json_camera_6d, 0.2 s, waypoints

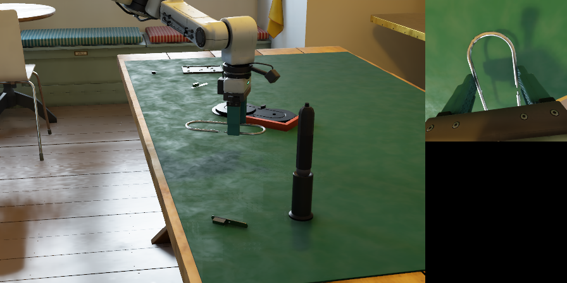R 59 -40 1580, 0 94 34, -23 33 -91, 69. Base. Camera 578, 0 -94 -34
{"arm": {"position": [0.059, -0.040, 1.580], "rotation": [0.973, 0.080, -0.215, -0.229, 0.333, -0.915], "gripper": 0.069}, "base": [0.000, 0.000, 0.000]}

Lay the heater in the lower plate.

{"arm": {"position": [0.067, -0.078, 1.638], "rotation": [0.946, -0.111, 0.305, 0.324, 0.322, -0.889], "gripper": 0.066}, "base": [0.000, 0.000, 0.000]}
